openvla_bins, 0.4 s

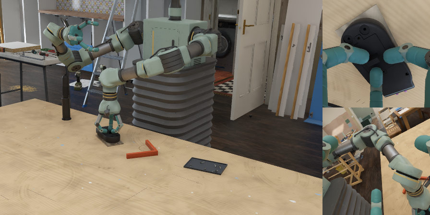R -303 -302 1821, 81 19 -55, -31 94 -14, 110, tips 0 -63 146, 55 32 147, -55 32 146. L -226 107 1848, -4 96 28, -87 11 -48, 22, tips 0 19 133, 16 -10 133, -16 -9 132. Base. Camera 689, 3 -96 -29

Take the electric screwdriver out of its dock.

128 128 128 128 128 128 197 128 128 128 128 128 128 128 128 128 128 109 122 128 128 128 102 128 140 132 139 122 134 117 121 134 128 128 128
